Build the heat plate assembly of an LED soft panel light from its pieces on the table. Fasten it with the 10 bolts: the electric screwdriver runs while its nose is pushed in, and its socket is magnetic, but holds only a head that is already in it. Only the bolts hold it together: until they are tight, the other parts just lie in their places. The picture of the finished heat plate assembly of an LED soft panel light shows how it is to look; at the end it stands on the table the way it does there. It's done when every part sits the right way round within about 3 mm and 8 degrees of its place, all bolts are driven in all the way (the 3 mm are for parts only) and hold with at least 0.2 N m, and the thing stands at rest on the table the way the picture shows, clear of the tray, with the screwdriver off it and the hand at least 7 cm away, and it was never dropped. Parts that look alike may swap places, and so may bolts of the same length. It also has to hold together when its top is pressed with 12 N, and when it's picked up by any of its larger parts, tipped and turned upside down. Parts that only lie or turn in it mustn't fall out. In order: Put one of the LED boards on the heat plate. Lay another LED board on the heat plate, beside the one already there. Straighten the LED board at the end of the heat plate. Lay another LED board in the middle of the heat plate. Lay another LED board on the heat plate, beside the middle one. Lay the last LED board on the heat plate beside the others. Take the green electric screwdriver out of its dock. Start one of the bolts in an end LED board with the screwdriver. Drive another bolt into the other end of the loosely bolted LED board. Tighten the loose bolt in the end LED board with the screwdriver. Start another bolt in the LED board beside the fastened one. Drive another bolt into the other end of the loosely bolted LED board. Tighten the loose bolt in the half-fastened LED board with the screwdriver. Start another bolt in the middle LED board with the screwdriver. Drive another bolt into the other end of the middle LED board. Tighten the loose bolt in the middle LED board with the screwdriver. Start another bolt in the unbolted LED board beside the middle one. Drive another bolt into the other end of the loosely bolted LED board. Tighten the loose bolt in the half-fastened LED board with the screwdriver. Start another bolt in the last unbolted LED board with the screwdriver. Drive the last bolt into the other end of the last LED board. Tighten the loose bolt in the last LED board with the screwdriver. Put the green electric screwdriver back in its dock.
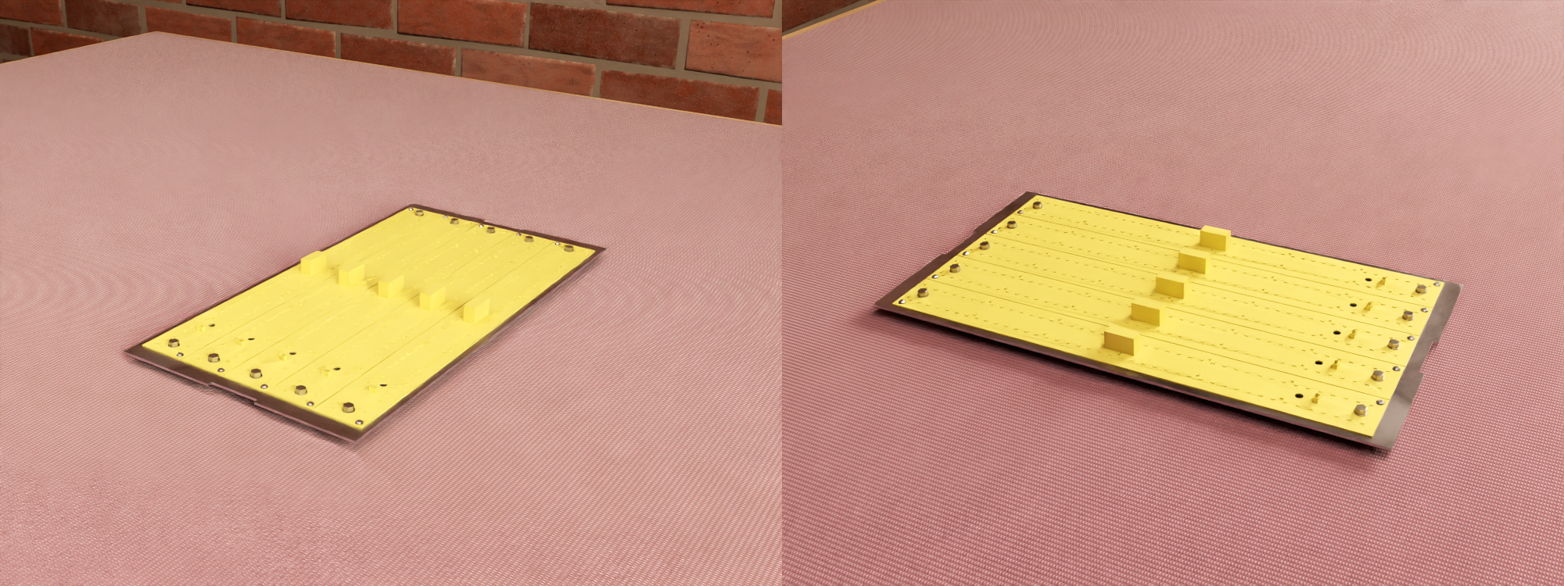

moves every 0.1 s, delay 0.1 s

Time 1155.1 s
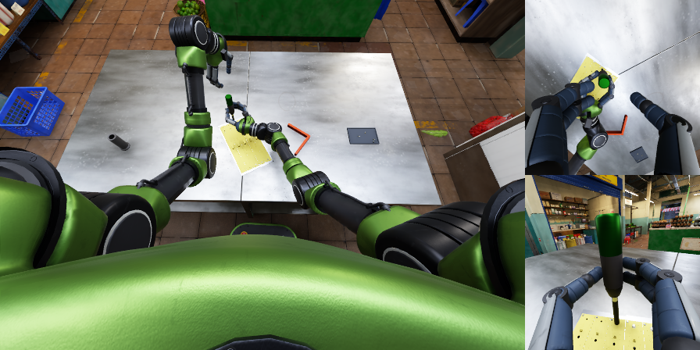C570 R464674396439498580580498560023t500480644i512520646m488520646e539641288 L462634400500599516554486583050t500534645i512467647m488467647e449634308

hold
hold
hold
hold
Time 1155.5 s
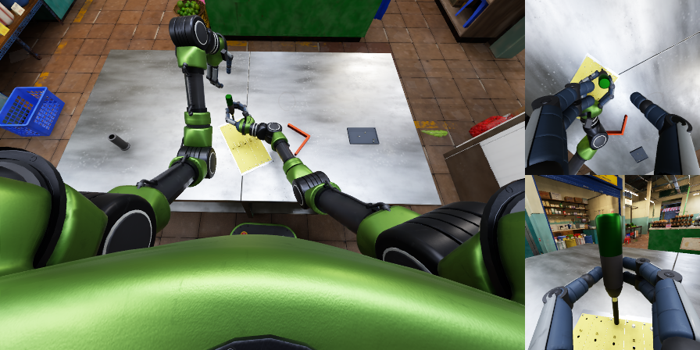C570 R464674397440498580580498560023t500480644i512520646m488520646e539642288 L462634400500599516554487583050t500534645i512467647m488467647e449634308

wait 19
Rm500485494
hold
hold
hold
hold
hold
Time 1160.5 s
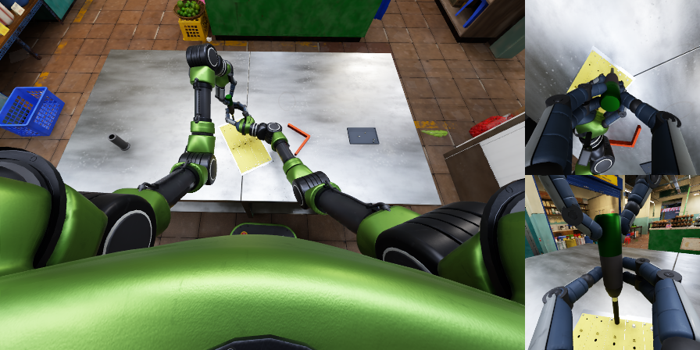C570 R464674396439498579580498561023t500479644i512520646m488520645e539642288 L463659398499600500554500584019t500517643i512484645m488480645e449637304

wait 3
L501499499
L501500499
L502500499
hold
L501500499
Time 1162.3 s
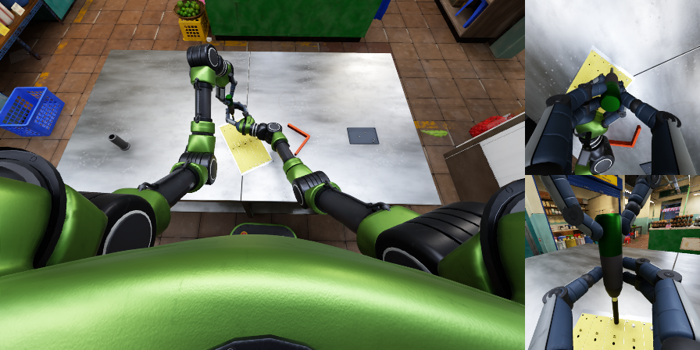C570 R464675397439498580580498561023t500480644i512520646m488520645e539641288 L463659399499600500554500584019t500518643i512484645m488480645e449637304

R500503500t500519492 L500504499
hold
hold
hold
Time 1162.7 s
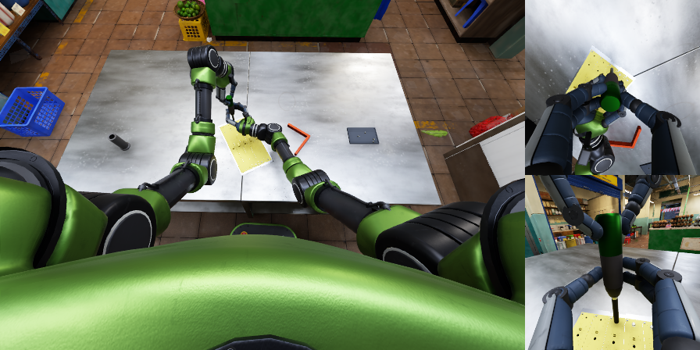C569 R464675397439498580580498561023t500480644i512520646m488520646e539641289 L463660399499600501554500584019t500518643i512484645m488480645e449637304

hold
hold
L500503499
R500502500
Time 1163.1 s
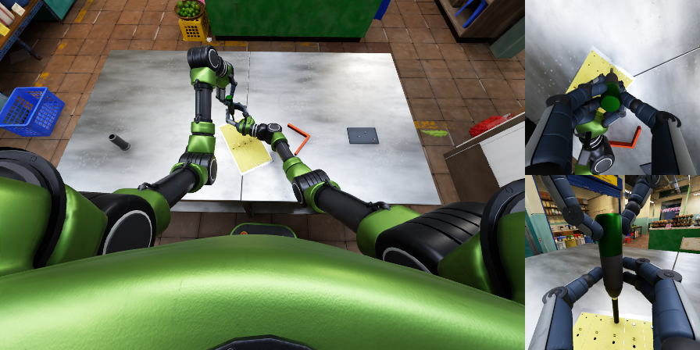C569 R464675397439498580580498561023t500480644i512520646m488520646e539641289 L463660399499600501554500584019t500518643i512484645m488480645e449637304

L501503498
hold
hold
hold
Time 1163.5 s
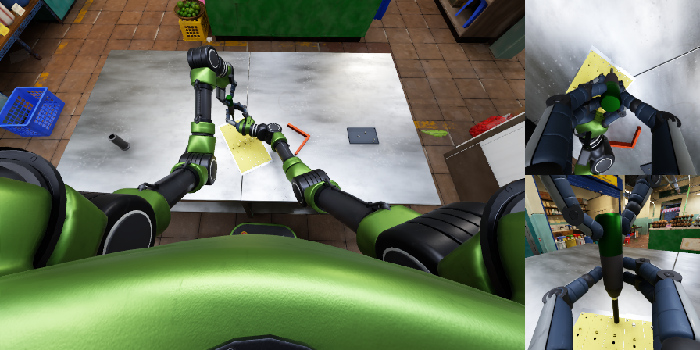C569 R464676397439498580580498561023t500480644i512520646m488520646e538641290 L463660399499600501554500584019t500518643i512484645m488480645e449637304

R500502499
hold
R501502499
L501503499
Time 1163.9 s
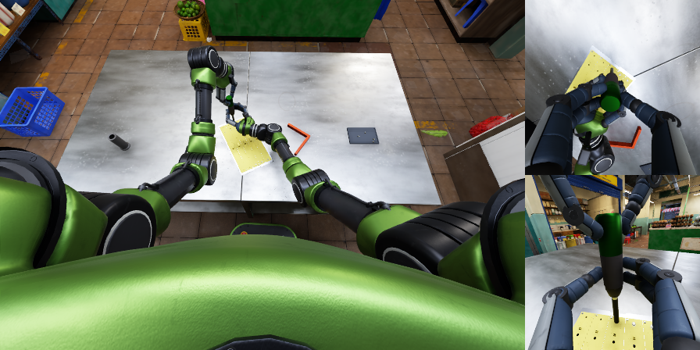C569 R464676397439498580580498560023t500480644i512520646m488520646e539641290 L463660399499600501554500584019t500518643i512484645m488480645e449637304

R501502500
hold
hold
R501502499 L500503498
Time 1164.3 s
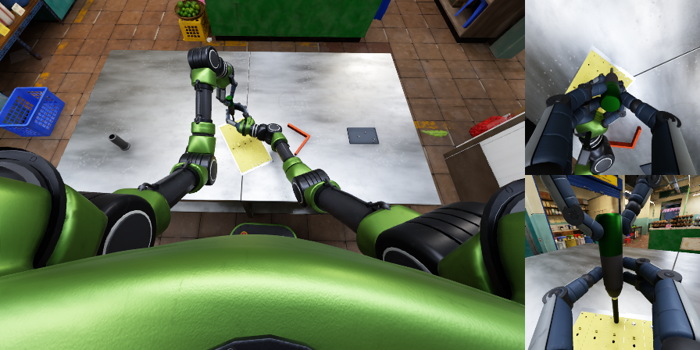C569 R464676397439498580580498561023t500480644i512520646m488520646e539641290 L463660399499600501554500584019t500518643i512484645m488480645e449637304

hold
L500503498
hold
Lt500473487
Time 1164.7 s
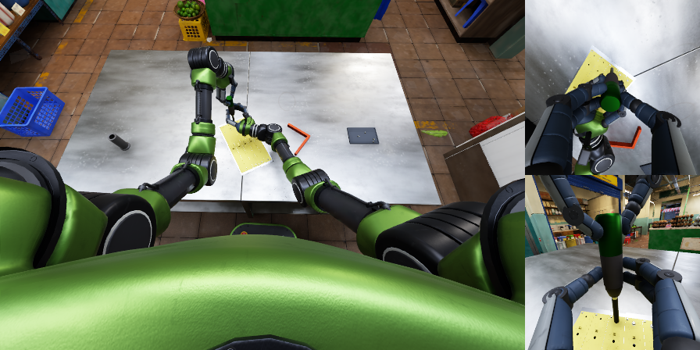C569 R464676397439498580580498561023t500480644i512520646m488520646e539641290 L463660399499600501554500584019t500518643i512484645m488480645e449637304

Ri500486495
hold
hold
hold
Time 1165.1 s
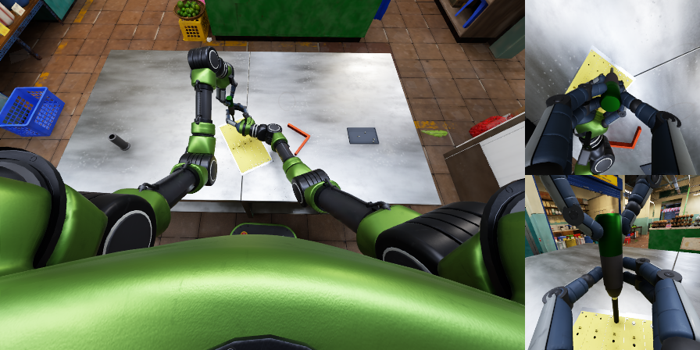C569 R464676397439498580580498561023t500480644i512520646m488520646e539641290 L463661399499600501554500584019t500518643i512484645m488480645e449637304

R501499499t500518493 L500500499
R501498499m500484494 L500499499
R501497499 L500498499
Lt500484494i500511496m500515495
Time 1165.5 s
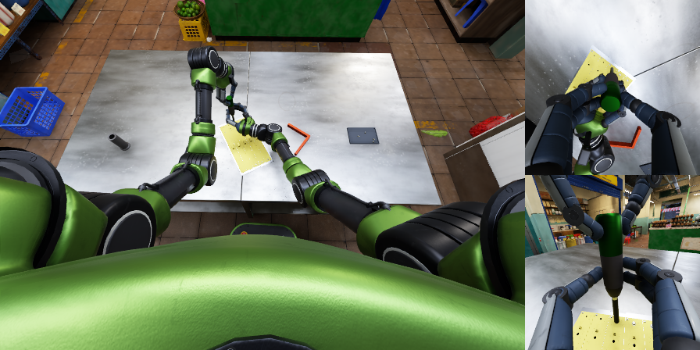C569 R464676397439498580580498561023t500480644i512521646m488520646e539641289 L463660399499600501553500585019t500518643i512484645m488481645e449637304

R500498499 Lt500499500i500501500m500502500
Lt500501500i500499500m500499500
Lt500502500i500498500m500498500
Lt500503500i500497500m500497500
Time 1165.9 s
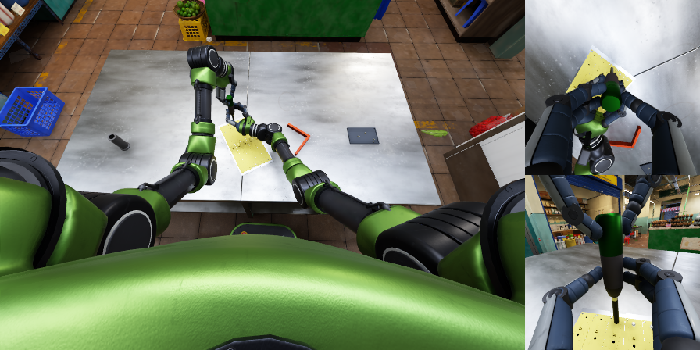C570 R464675397440498580580498560023t500480644i512521646m488520646e539641289 L463660399499600501554500584022t500520644i512483645m488479646e449637304

Lt500507500i500491500m500493500
Lt500509501i500489501m500493500
Lt500506501i500492501
R501500498 Lt500503501i500496501m500498501
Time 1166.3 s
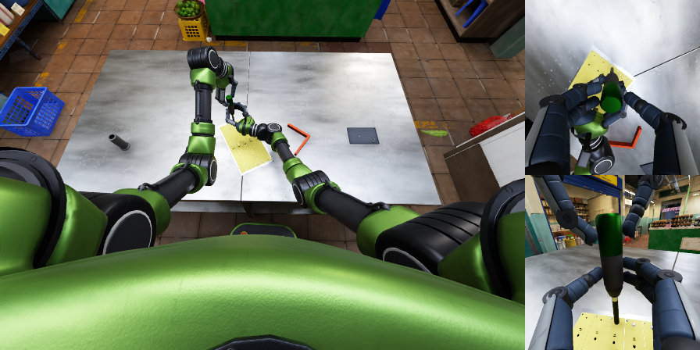C570 R464675397440498580580498560023t500480644i512521646m488520646e539641288 L463660398500600501554500584035t500527644i512475645m488473646e449637303

hold
hold
hold
hold
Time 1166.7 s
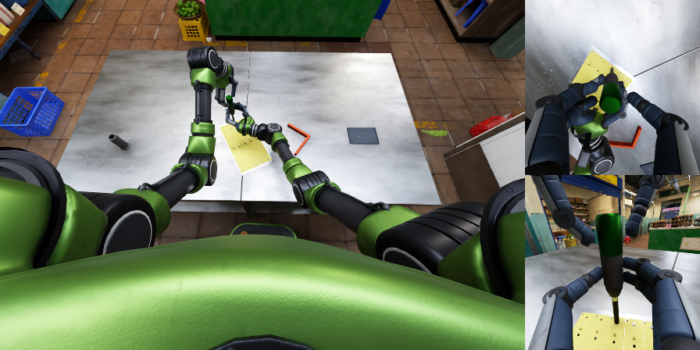C570 R464675396439498580580498560023t500480644i512521646m488520646e539641288 L463660398500600501554500584041t500530645i512472646m488471647e449637303

hold
hold
hold
hold
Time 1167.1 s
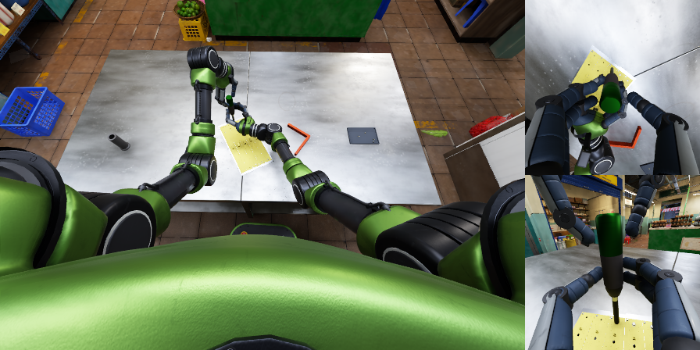C570 R464675396439498580580498560023t500480644i512521646m488520646e539641288 L463660398500600501554500584041t500530645i512472646m488471647e449637303

hold
hold
hold
hold
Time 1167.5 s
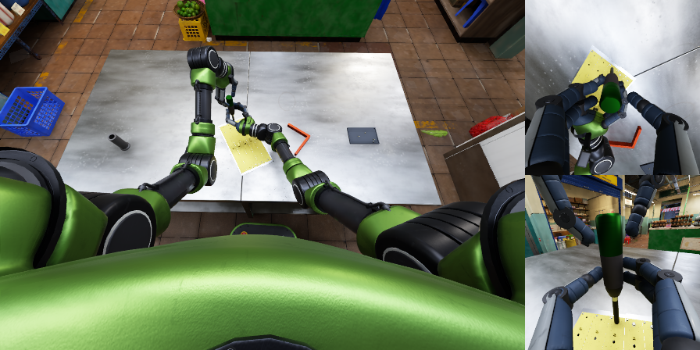C570 R464675396439498580580498560023t500480644i512521646m488520646e539641288 L463660398500600501554500584041t500530645i512472646m488471647e449637303

hold
hold
hold
hold
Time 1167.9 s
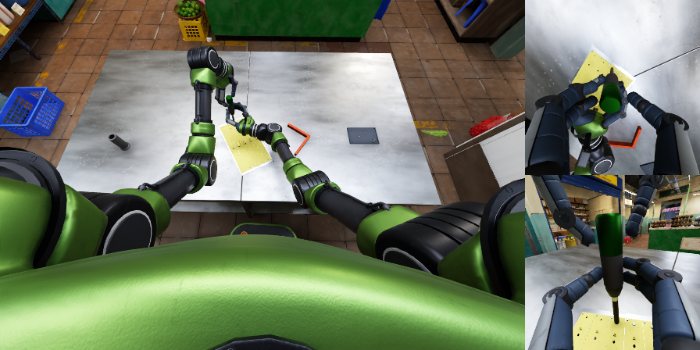C570 R464675396439498580580498560023t500480644i512521646m488520646e539641288 L463660398500600501554500584041t500530645i512472646m488471647e449637303

hold
hold
hold
hold
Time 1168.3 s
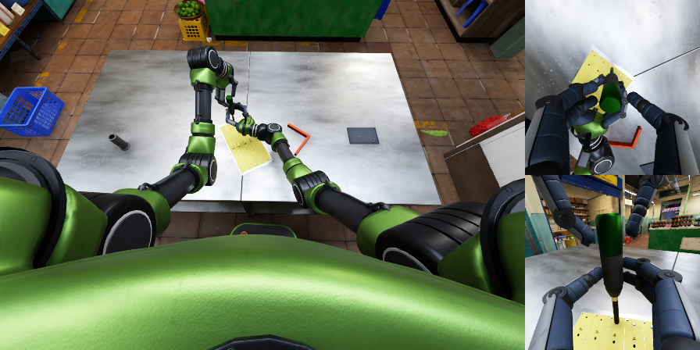C570 R464675396439498580580498560023t500480644i512521646m488520646e539641288 L463660398500600501554500584041t500530645i512472646m488471647e449637303

Rm500484494
hold
hold
hold
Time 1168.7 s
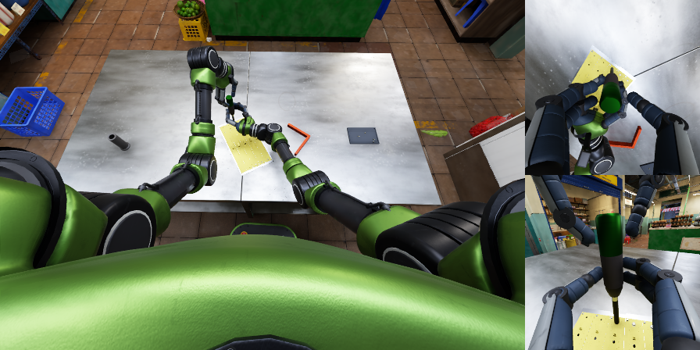C570 R464675396439498580580498560023t500480644i512521646m488520646e539641288 L463660398500600501554500584041t500530645i512472646m488471647e449637303

hold
L501496499t500505500i500495500m500496500
L501487499
R499500498501500499500 L501476499501500500500
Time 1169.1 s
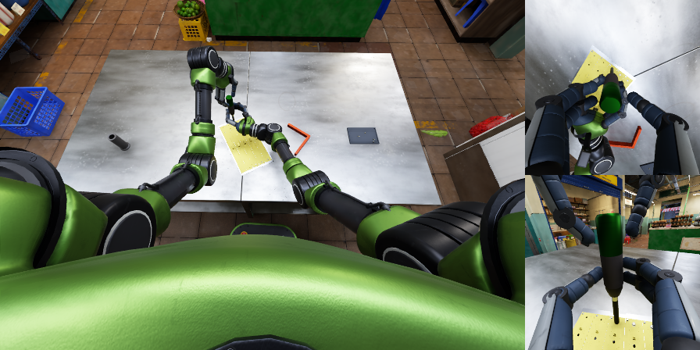C570 R464675396439498580580498560023t500480644i512521646m488520646e539641288 L463660398500600501554500584043t500531645i512471646m488471647e449637303

R494501493505500493500 L502464499503500500500t500501500
R488502488510500487500 L502457499505500499500
R483504485513500483500 L501453500508500499500
R482505485514500481500 L500455501510500499500
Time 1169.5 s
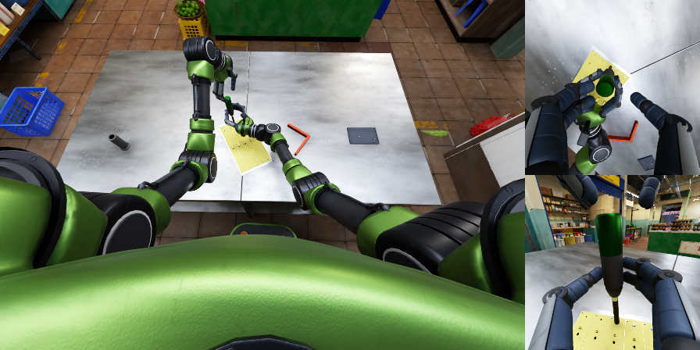C570 R462675395439498579579490560023t500480644i512521646m488520646e539642286 L463650398500600504554497584050t500534645i512467646m488468647e449636305

R480506485514500481500 L500462501509500500500
R482506486513500482500 L500471501508500500500
R487504490509500488500 L500482500
R493500494
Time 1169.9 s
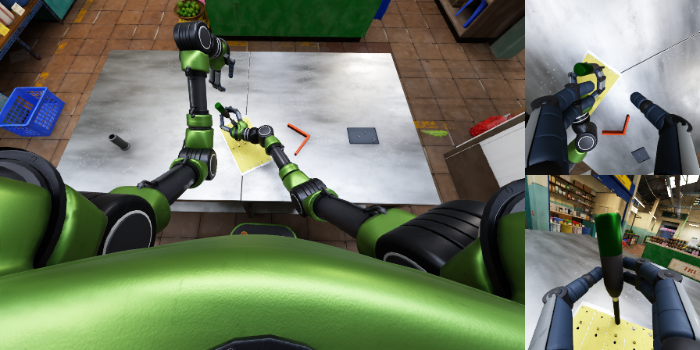C569 R455677391439498579574464556023t500480644i512521646m488520646e537644282 L463637399500599514554488584050t500534645i512467646m488468647e449634307

R496495496
R497492495
hold
hold
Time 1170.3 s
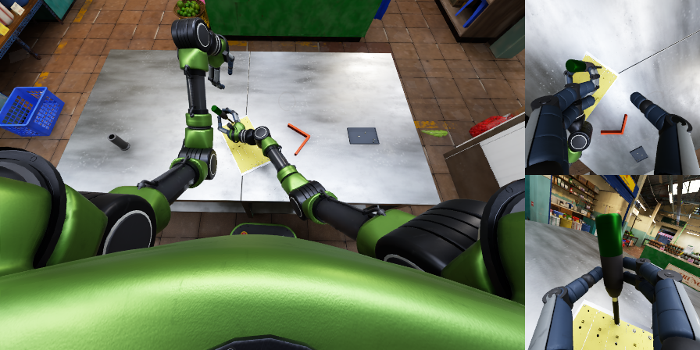C570 R453677389439498579572458555023t500480644i512521646m488520646e537645280 L463635399501599516554486583050t500534645i512467646m488468647e449634307

hold
hold
hold
hold
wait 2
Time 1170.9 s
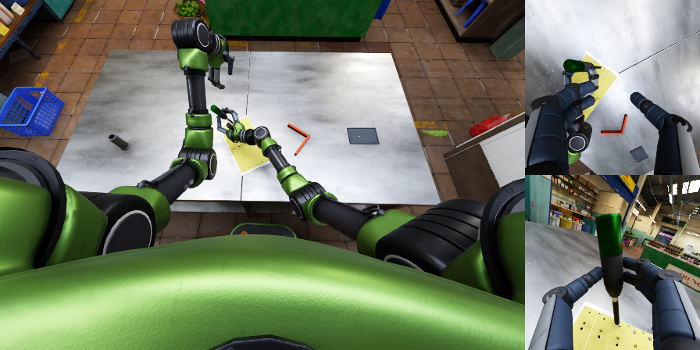C570 R453676388439498579572458555023t500480644i512521646m488520646e537645279 L463635399501599516554486583050t500534645i512467646m488468647e449634307

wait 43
Rt500517494m500483493
hold
hold
Rt500518493m500484494
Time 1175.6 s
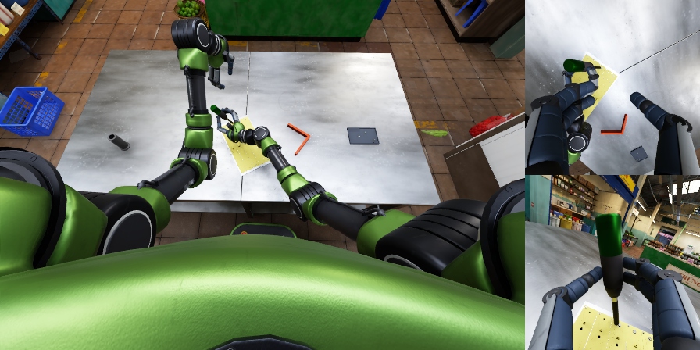C570 R453676388439498579572458555023t500479644i512520646m488519645e537645279 L463635399501599516554486583050t500534645i512467646m488468647e449634307

Rm500485494
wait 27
Rm500485495
hold
hold
hold
hold
hold
hold
hold
hold
hold
hold
hold
hold
hold
hold
hold
R502493498 L503499493500502500500
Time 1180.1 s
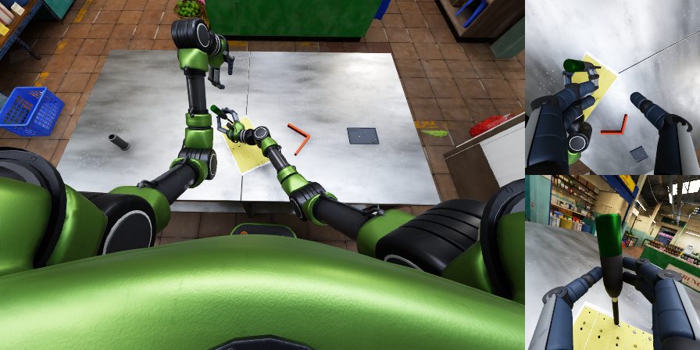C570 R453676388439498579572458555023t500479644i512520646m488520645e537645279 L463635399501599516554486583050t500534645i512467646m488468647e449634307

R505485495 L508499484501504500500
R512482486498499502500 L513499471501507500500
R522485473496497505500 L518499459501509501500
R531491461494496507500 L521498450501511501500
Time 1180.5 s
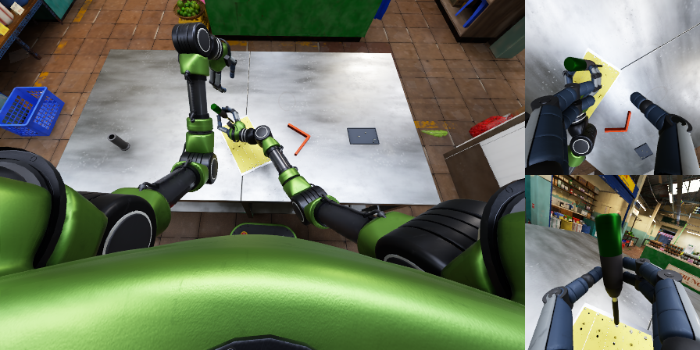C570 R455672386438499579572459556023t500479644i512520646m488520645e539647276 L466635393501599517558485580050t500534645i512467646m488468647e450636304

R535493454493495508500 L524498444501513501500
R537494452493495508500 L526498442500514501500
R539494451493495509500 L527498442500514501500
R539495451493496509500 L527497442500514501500
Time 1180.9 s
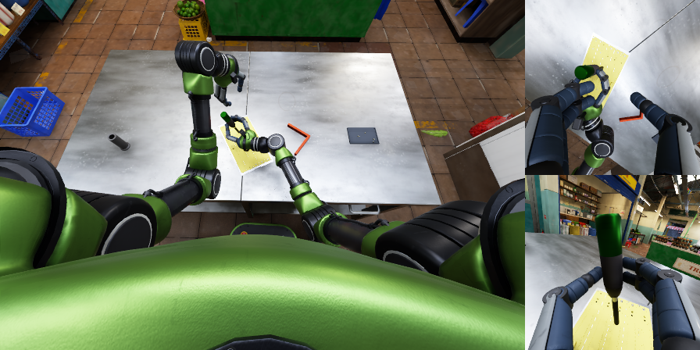C570 R467670371434500575572471563023t500479644i512520646m488520645e547653263 L474634376503598518569485571050t500534645i512467646m488468647e452643294

R539495451493496509500 L526497441500514501500
R538495451493495509500 L526497441500514500500
R537493452493495509500 L526499443500513500500
R535494454493495509500 L524501448500512500500
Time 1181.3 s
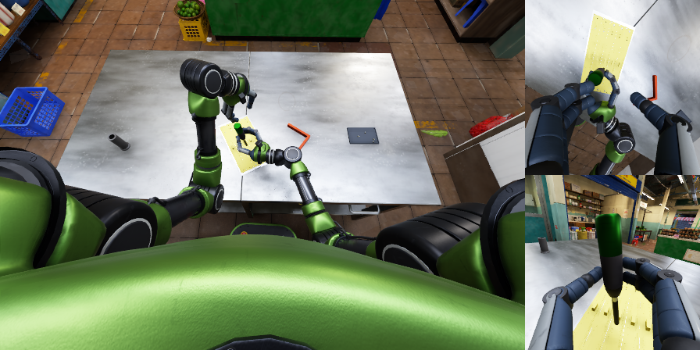C569 R480668355430500572571484569023t500479644i512520646m488520645e555655246 L483633356505598519580485558050t500534645i512467646m488468647e454648284

R532495458494496508500 L521502454500511501500
R528499465495497507500 L517502461500509501500
R523503471496497505500 L513501468500508500500
R516508481497498504500 L509500478500505500500
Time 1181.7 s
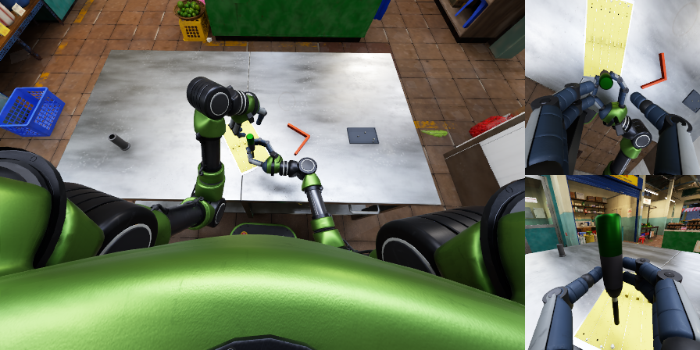C569 R490667343428499569569494572023t500480644i512520646m488520645e558655233 L489634343506598519586485549050t500534645i512467646m488468647e454651275

R508512489 L504500488
R503512496
hold
hold
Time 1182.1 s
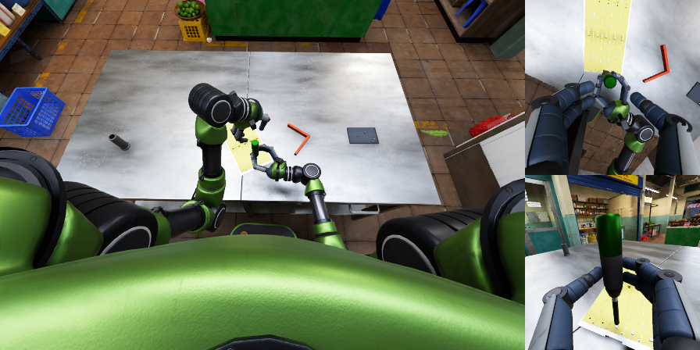C569 R494671338426498568568499574023t500480644i512520646m488520645e558655229 L491634337507598519588485545050t500534645i512467646m488468647e454652272

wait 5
Ri500487496
hold
hold
hold
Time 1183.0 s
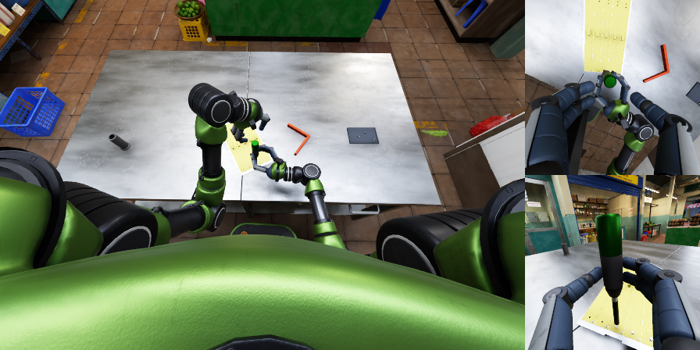C569 R494671338426498568568499574023t500480644i512520646m488520646e558655229 L491634337507598519588485545050t500534645i512467646m488468647e454652272

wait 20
R500500499
R500502499
R500504499
R500504500
hold
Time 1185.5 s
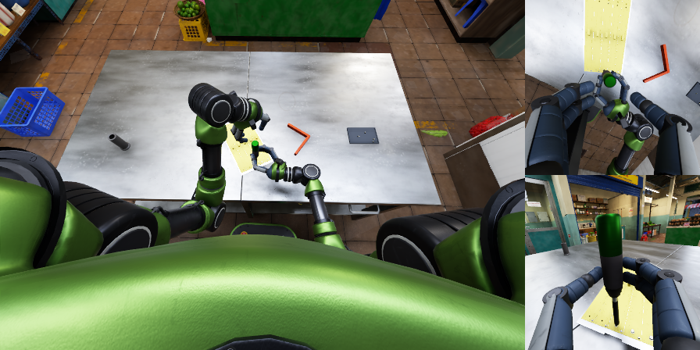C569 R494672338426498568568499574023t500480644i512520646m488520646e558655229 L491634337507598519588485545050t500534645i512467646m488468647e454652272

R499501500
hold
R499500499
R500501499m500485495
R500501499
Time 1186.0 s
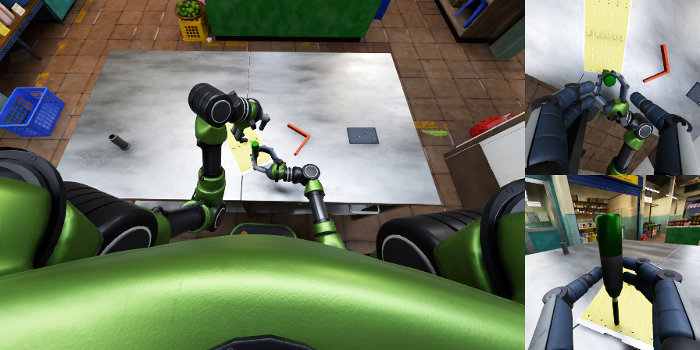C569 R494673338426498568568499574023t500480644i512520646m488520646e558655230 L491634337507598519588485545050t500534645i512467646m488468647e454652272

R500502499
R500502500t500519492
R500502500
Ri500486495
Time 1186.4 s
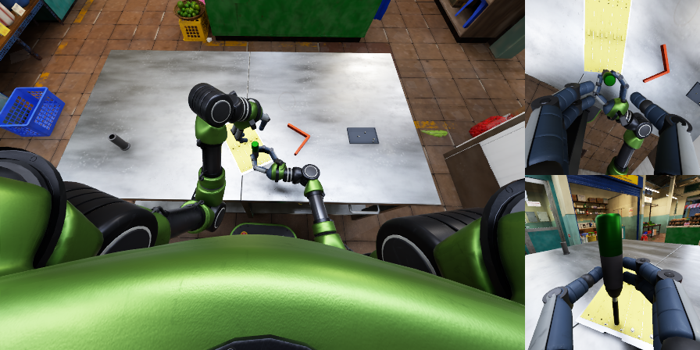C569 R494674338426498568568498574023t500480644i512521646m488520646e557655230 L491634337507598519588485545050t500534645i512467646m488468647e454652272

Rt500518493
hold
hold
hold
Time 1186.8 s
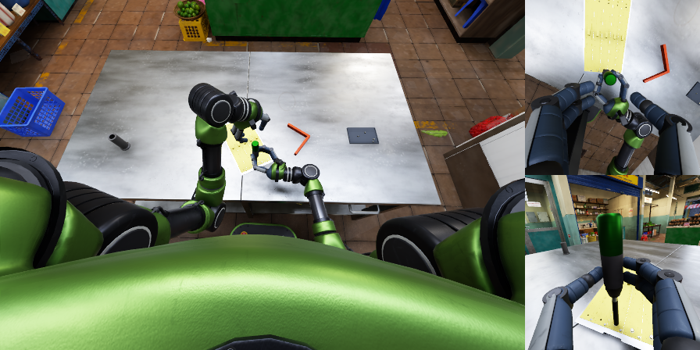C569 R494674338426498568568498574023t500480644i512521646m488520646e557655231 L491634337507598519588485545050t500534645i512467646m488468647e454652272

hold
hold
hold
hold
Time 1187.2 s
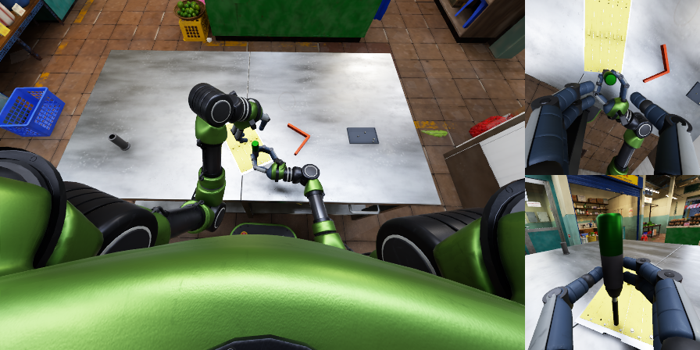C569 R494674338426498568568499574023t500480644i512521646m488520646e557655231 L491634337507598519588485545050t500534645i512467646m488468647e454652272

hold
hold
Ri500485495
hold
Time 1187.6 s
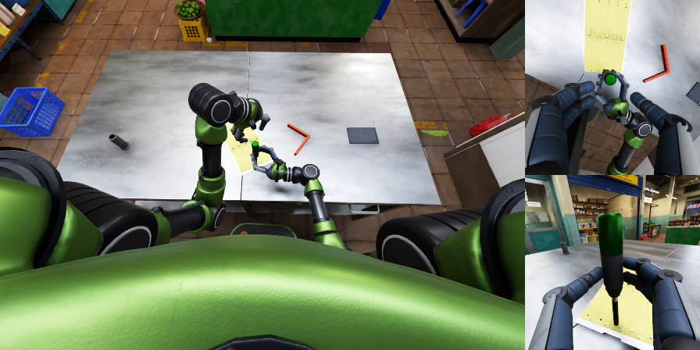C569 R494674338426498568568499574023t500480644i512521646m488520646e557655231 L491634337507598519588485545050t500534645i512467646m488468647e454652272

hold
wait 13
L500500499
L501507500497500501500
L503516502494500502500
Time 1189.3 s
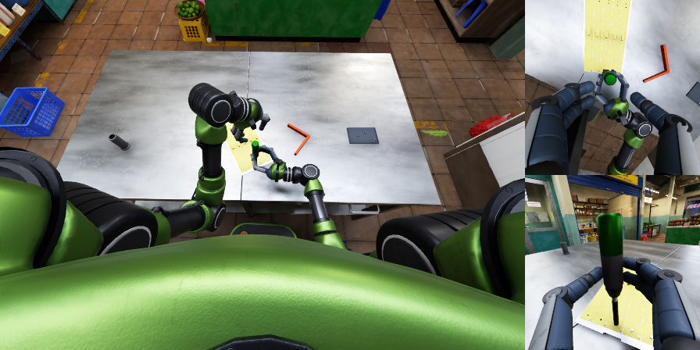C569 R494674338426498568568499574023t500480644i512521646m488520646e557655231 L491634337507598519588486545050t500534645i512467646m488468647e454652272

L504526505490500504500
L504534508488500504500
L503538508489500504500
L502538506491500503500
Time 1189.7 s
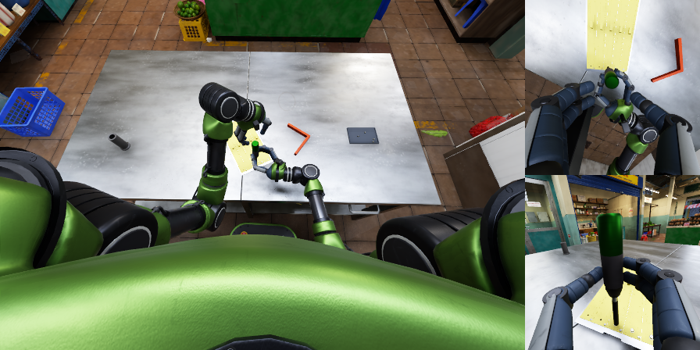C569 R494674339426498568568499574023t500480644i512521646m488520646e557655231 L492643339503600507589494546050t500534645i512467646m488468647e455652273

L501534503
Rt500517493 L500530501
L500525499
L500520499500500500500
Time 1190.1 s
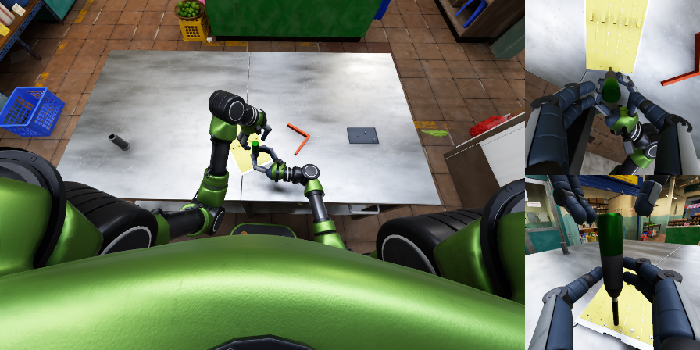C569 R494674338426498568568499574023t500480644i512521646m488520646e557655230 L493655341500600501589499546050t500534645i512467646m488468647e454653269

L500513499
hold
hold
Lt500498501i500502501m500502500
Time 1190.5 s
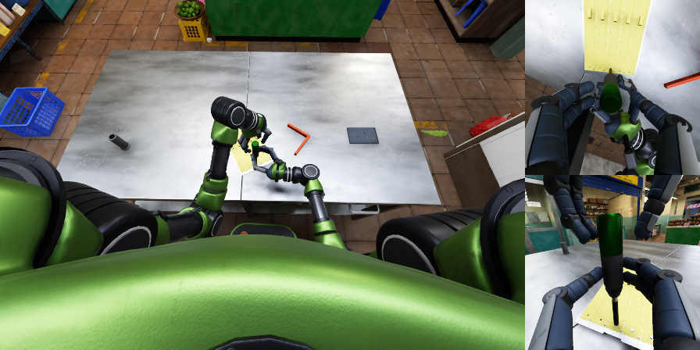C569 R494674339426498568568499574023t500480644i512521646m488520646e557655231 L493659341500600500589500546050t500534645i512467646m488468647e452654266

L500499499t500495499i500504500m500505499
Lt500484496i500512498m500513497
Lt500474491i500520494m500521494
Lt500501501i500501501m500500501
